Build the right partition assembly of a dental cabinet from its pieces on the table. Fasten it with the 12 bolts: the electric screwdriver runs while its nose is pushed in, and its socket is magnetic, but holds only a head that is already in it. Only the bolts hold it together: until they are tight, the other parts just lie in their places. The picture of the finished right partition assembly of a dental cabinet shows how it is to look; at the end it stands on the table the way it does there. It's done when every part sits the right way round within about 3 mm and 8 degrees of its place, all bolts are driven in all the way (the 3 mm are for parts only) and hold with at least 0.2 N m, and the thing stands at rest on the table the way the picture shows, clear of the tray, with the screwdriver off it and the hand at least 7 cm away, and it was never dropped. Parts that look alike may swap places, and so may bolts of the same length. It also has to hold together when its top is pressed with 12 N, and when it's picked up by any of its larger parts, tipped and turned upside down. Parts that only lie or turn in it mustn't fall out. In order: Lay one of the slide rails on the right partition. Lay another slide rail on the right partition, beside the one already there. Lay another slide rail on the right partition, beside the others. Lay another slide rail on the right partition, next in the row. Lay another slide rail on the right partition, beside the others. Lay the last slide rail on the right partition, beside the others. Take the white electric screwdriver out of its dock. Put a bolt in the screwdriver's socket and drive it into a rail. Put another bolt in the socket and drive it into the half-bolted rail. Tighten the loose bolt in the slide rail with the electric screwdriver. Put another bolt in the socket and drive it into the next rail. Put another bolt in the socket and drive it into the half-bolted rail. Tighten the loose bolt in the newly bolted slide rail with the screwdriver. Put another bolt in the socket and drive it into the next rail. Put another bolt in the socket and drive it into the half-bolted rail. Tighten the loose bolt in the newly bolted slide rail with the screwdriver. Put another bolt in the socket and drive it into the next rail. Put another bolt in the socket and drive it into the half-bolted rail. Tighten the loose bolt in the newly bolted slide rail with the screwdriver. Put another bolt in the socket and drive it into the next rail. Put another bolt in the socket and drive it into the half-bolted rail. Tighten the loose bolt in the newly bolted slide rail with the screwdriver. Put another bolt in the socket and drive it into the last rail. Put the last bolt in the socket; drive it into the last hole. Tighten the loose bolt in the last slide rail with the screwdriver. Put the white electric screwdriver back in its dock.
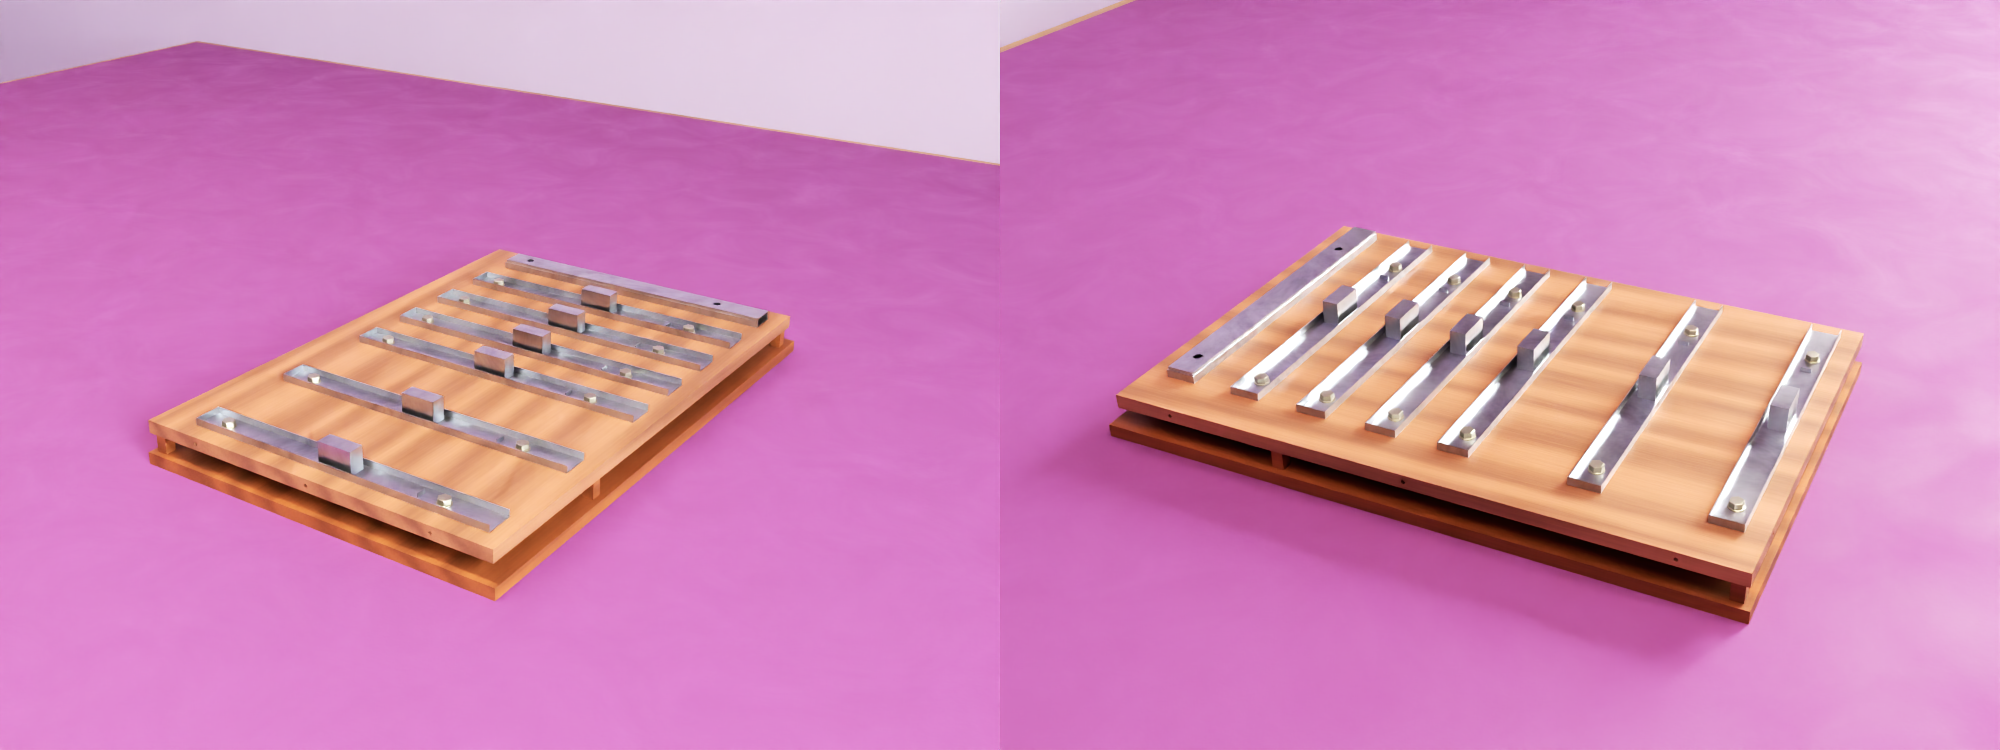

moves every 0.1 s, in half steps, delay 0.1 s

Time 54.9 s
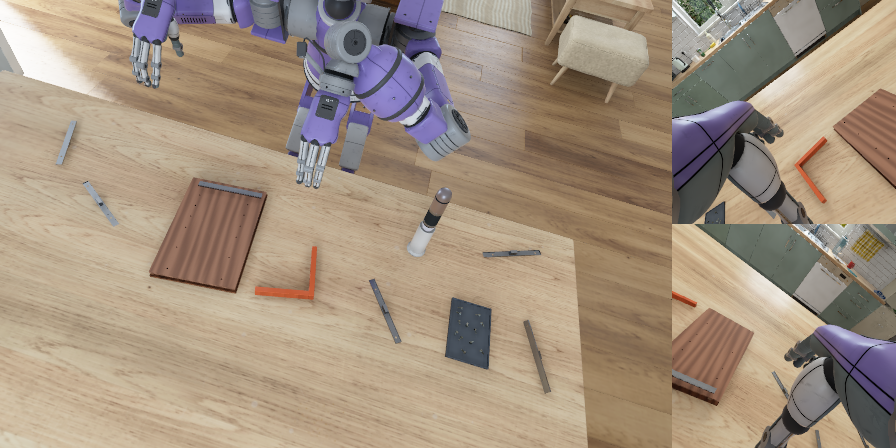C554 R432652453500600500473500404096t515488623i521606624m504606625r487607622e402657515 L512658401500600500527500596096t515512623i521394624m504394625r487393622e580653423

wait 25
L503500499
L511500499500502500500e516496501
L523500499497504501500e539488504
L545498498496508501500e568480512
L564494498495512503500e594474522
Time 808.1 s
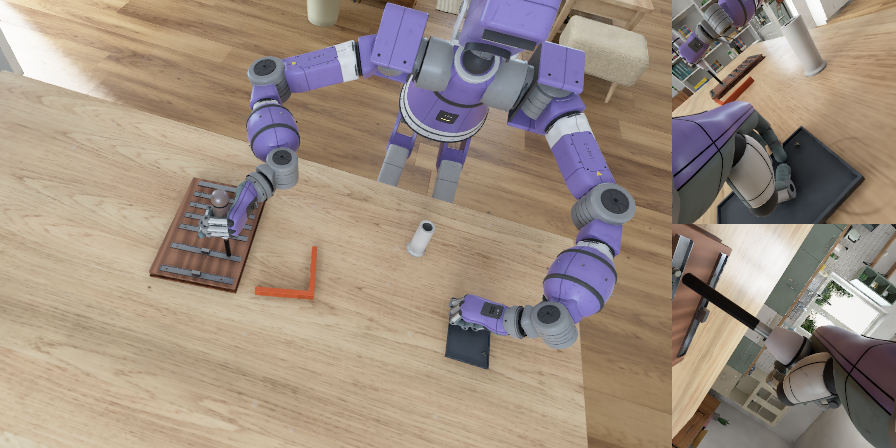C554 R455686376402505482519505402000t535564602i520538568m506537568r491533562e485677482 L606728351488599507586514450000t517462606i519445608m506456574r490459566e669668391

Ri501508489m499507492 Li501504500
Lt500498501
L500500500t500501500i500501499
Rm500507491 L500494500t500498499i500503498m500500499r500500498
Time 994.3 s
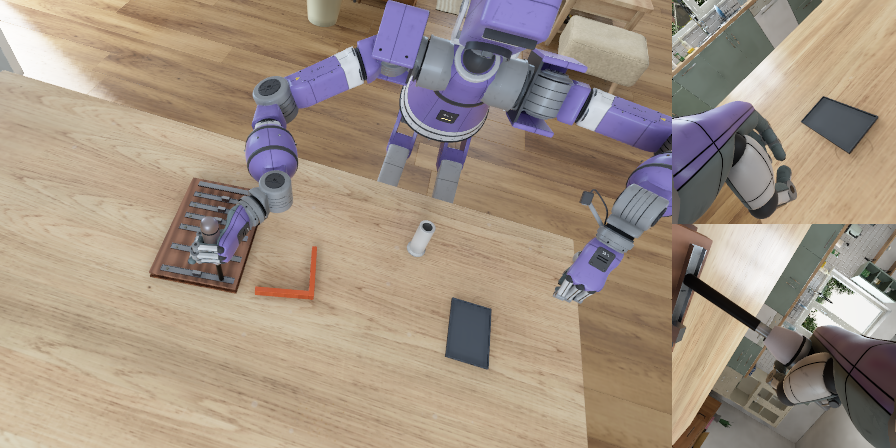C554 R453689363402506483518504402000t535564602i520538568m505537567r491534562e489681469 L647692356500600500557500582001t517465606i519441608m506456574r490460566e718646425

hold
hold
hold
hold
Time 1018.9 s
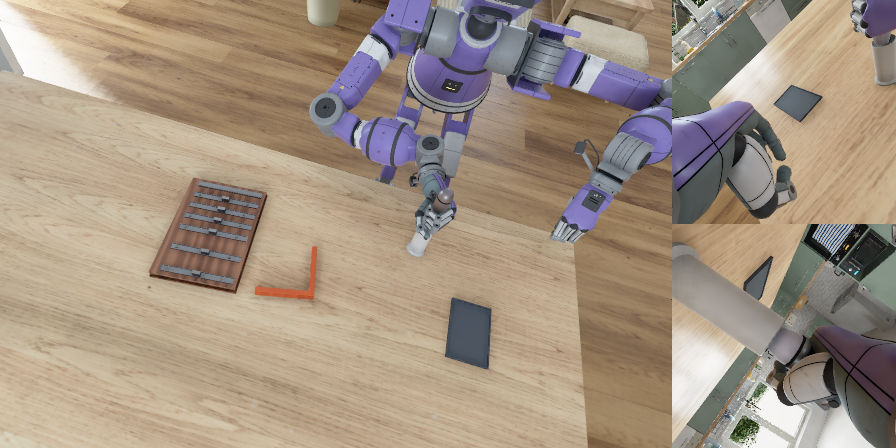C554 R575691386436505423577505436000t535564602i520538568m505537567r491534562e525695478 L657692392500600500557500582001t517465606i519441608m506456574r490460566e727646461

hold
Ri501508489m501507492
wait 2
R498500499501502498500
R498504499
R501508498
R501508498i502508489r499508492
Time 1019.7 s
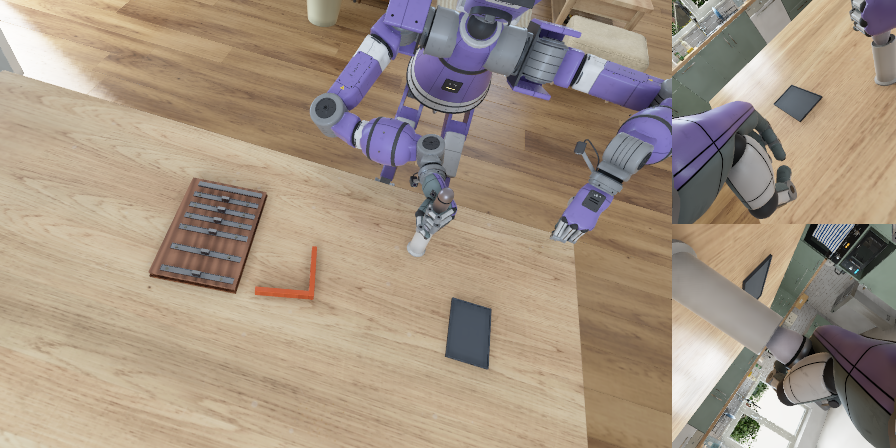C554 R575692386436505423577505436000t535564602i520538568m506537567r491534562e526696478 L657692392500600500557500582001t517465606i519441608m506456574r490460566e727646461

R500498500
R500498500m500507492
Rr499508493
hold
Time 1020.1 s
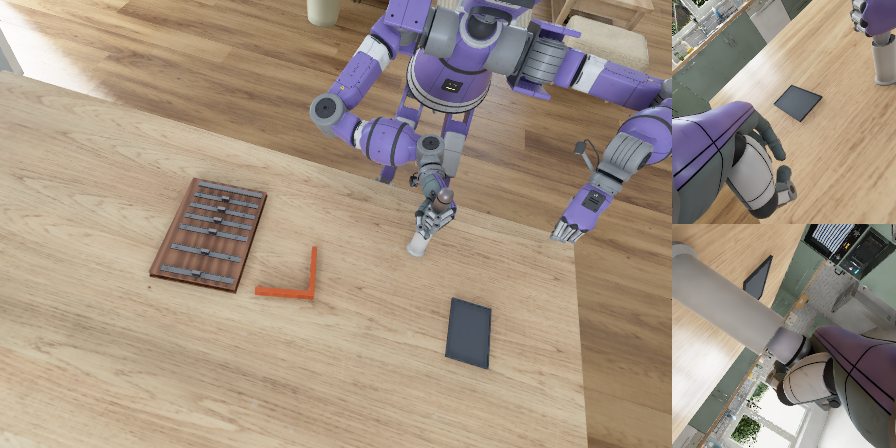C554 R575692386436506423577505436000t535564602i520538568m506537567r491534561e525696478 L657692392500600500557500582001t517465606i519441608m506456574r490460566e727646461

hold
Ri501509490m499507492
hold
Rt499501500i500503497m500501499r500501499
Rt499496504i500499506m500500502r500502500
Rt498481516i500502532m500502518r500500510
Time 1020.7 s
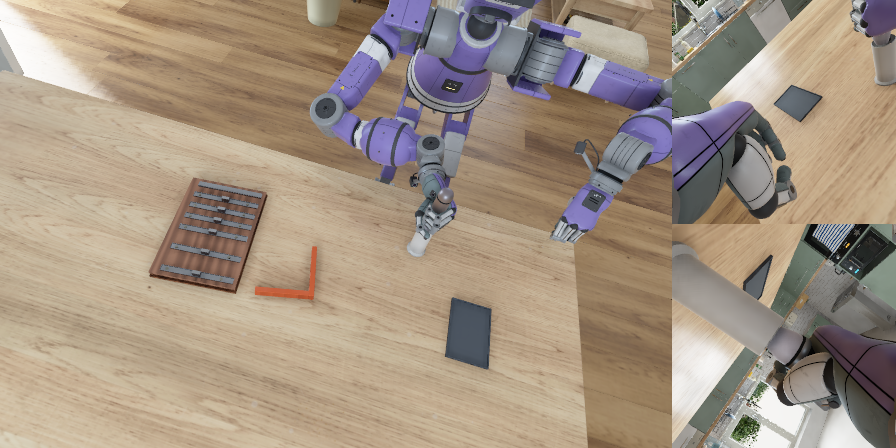C554 R575692386436506423577505436000t535562605i520537571m505536570r491533564e526696478 L657692392500600500557500582001t517465606i519441608m506456574r490460566e727646461

Rt493452524i502528554m499527547r499512539
Rt483437517i502562550m499557553r496546557
Rt485450508i503560528m499565538r497565548
R500502500500500500500t488465497i499543502r499558522
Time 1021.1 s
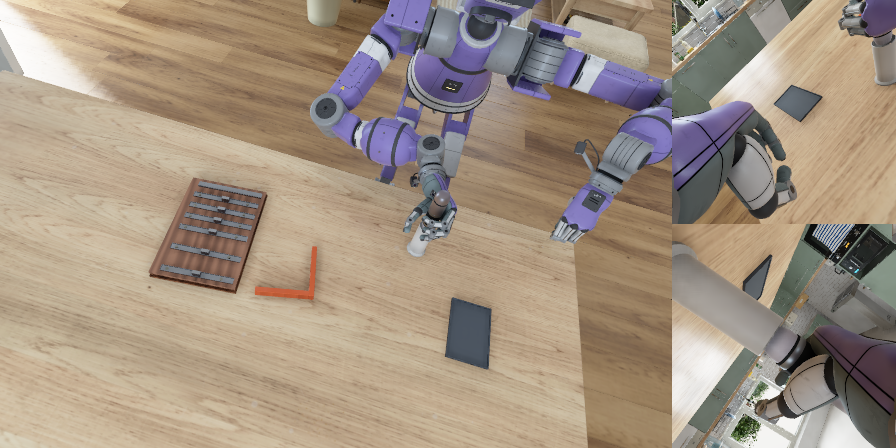C554 R575691386436506424577505436066t522505627i522588628m504584625r489570621e526696478 L657692392500600500557500582001t517465606i519441608m506456574r490460566e727646461

Rt493483497i499517497m500517501r499530502
Ri499508498m500508499r500515498
Rr500509498
Ri500501500
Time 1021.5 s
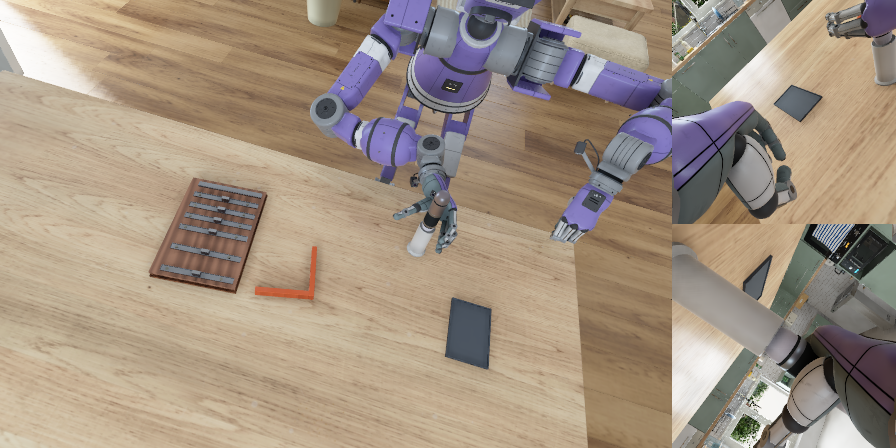C554 R575692386436506424577505436096t515488623i521605624m504605626r488604622e526696478 L657692392500600500557500582001t517465606i519441608m506456574r490460566e727646461

R501500503
R503500505
R511496512
R517492518
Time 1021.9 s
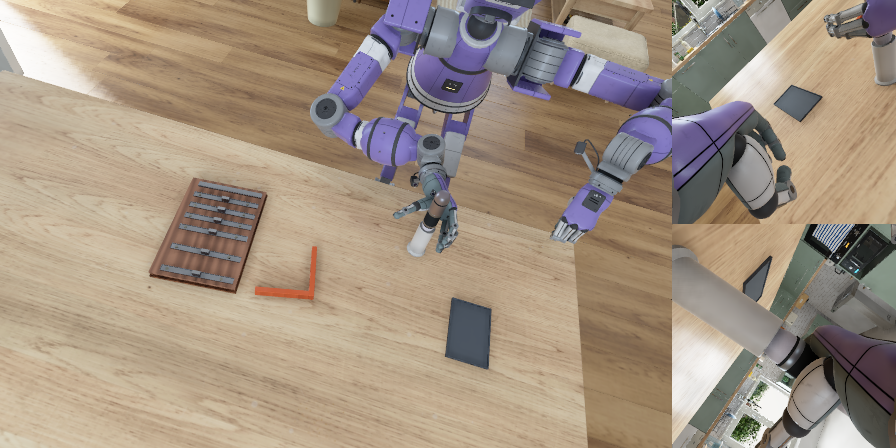C554 R576691387436506424577505436096t515488623i521606624m504606626r488607622e526696478 L657692392500600500557500582001t517465606i519441608m506456574r490460566e727646461

R520484523
R522474524
R517456518
R509440511497502501500
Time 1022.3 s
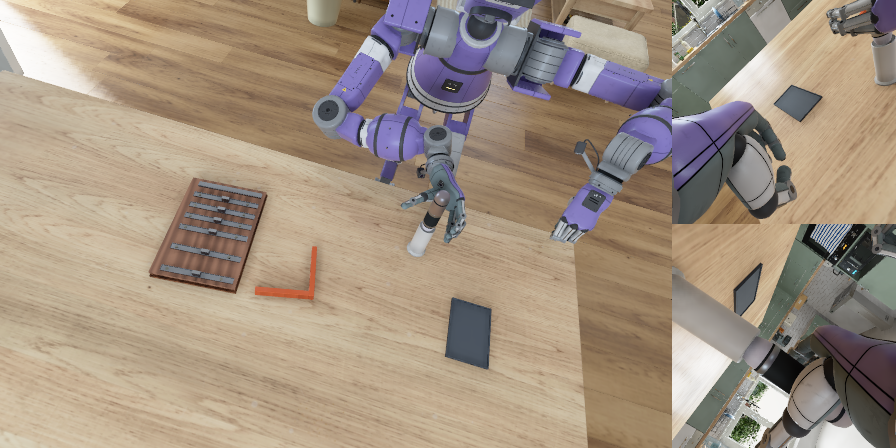C554 R580685392436506423577505436096t515488623i521606624m504606625r488607622e528696476 L657692392500600500557500582001t517465606i519441608m506456574r490460566e727646461

R503426505e502466473
R499414502500500500500
R501414498
R501416496
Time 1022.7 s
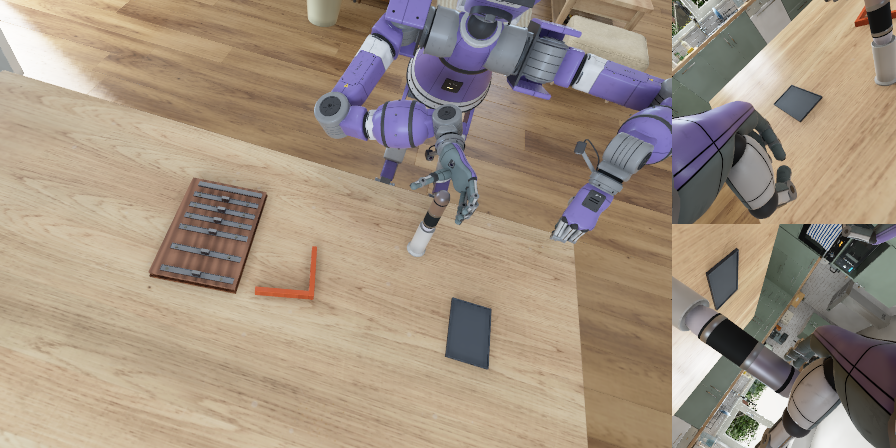C554 R580669392436505424577505436096t515488623i521606624m504606625r488607622e529688470 L657692392500600500557500582001t517465606i519441608m506456574r490460566e727645461

R501424498
R502436501
R500460500
R498476499
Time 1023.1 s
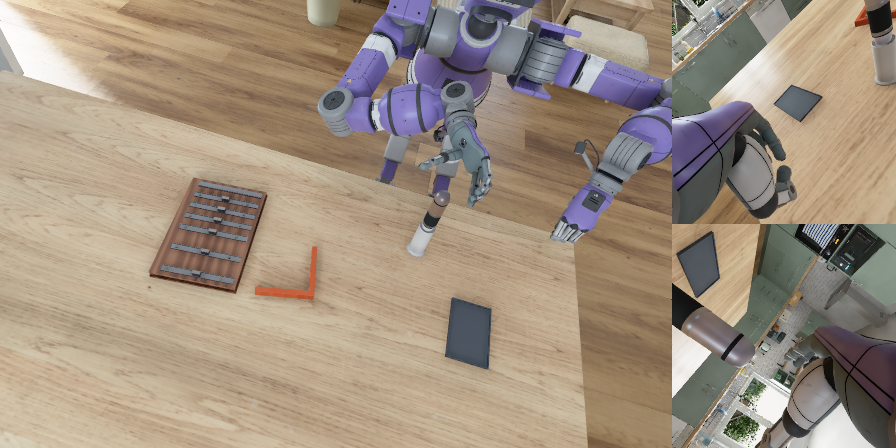C554 R580655392436505424577505436096t515488623i521606624m504606625r488607622e530681466 L657692392500600500557500582001t517465606i519441608m506456574r490460566e727645461

R500490500
hold
hold
hold
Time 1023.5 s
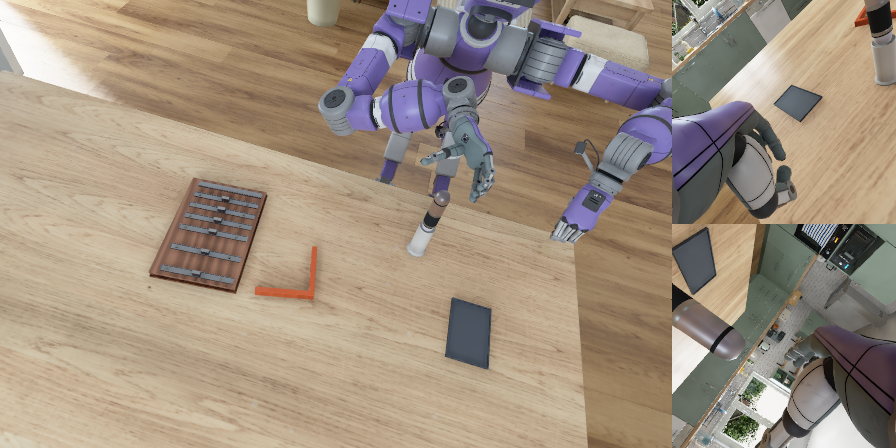C554 R580654392436505424576505436096t515488623i521606624m504606625r488607622e530680465 L657692392500600500557500582001t517465606i519441608m506456574r490460566e727645461

hold
hold
hold
hold
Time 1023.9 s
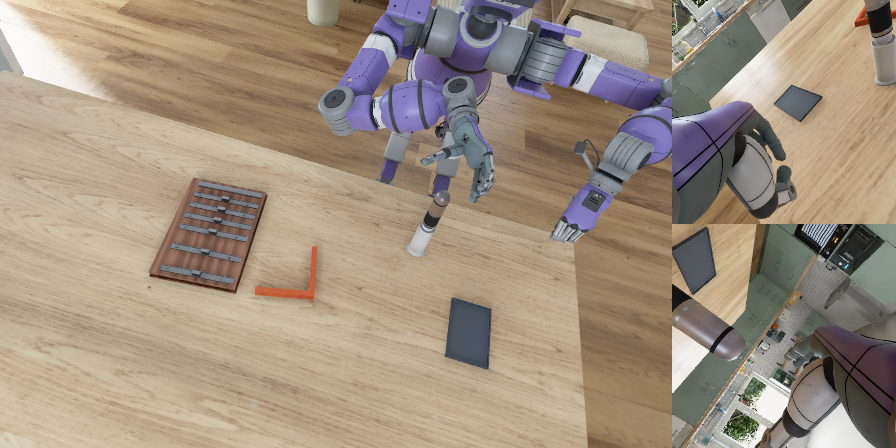C554 R580654392436505424577505436096t515488623i521606624m504606625r488607622e530680465 L657692392500600500557500582001t517465606i519441608m506456574r490460566e727645461

hold
hold
hold
hold
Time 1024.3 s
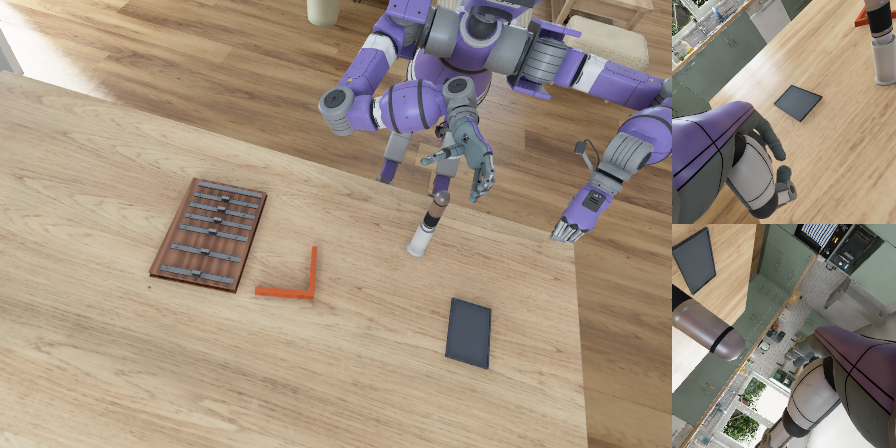C554 R580654392436505424577505436096t515488623i521606624m504606625r488607622e530680465 L657692392500600500557500582001t517465606i519441608m506456574r490460566e727646461

done
